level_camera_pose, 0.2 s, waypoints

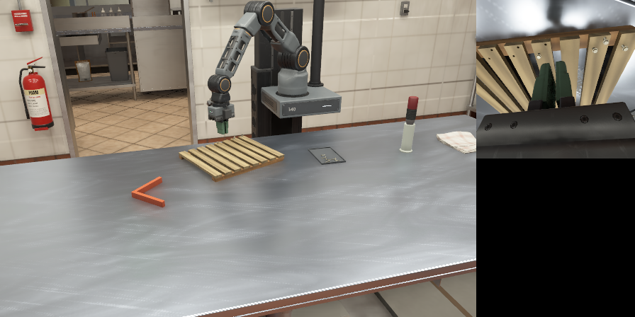R -75 560 1593, 3 100 -6, 77 1 63, 6. Base. Camera 638, -1 40 92, 100 2 0
R481640648503600494577501563006 B500500500

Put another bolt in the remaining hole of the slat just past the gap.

R475643652506599489581501558000 B499500500
